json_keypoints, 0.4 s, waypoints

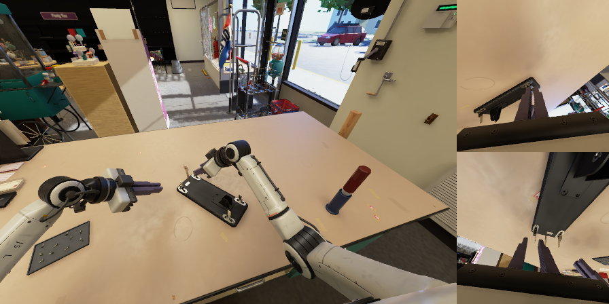R 629 -18 90, 52 47 -71, -71 71 -5, 28. L 563 150 98, 46 -53 -71, 87 42 25, 7. Base. Head -14 40. Camera 152 -21 568, 75 -19 -64, -25 -97 0
{"right": {"points": [566.0, -74.0, 175.2, 645.8, -34.8, 91.1, 611.7, -0.7, 88.5]}, "left": {"points": [508.2, 213.8, 183.3, 575.1, 155.6, 101.3, 551.3, 144.3, 94.4]}, "base": [0.0, 0.0, 0.000], "head": [-0.250, 0.692]}

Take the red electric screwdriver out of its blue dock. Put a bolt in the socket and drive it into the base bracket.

{"right": {"points": [525.2, -126.8, 238.6, 617.9, -97.2, 158.7, 555.9, -57.6, 138.0]}, "left": {"points": [503.6, 283.6, 190.8, 554.9, 232.9, 93.8, 529.1, 237.0, 82.3]}}
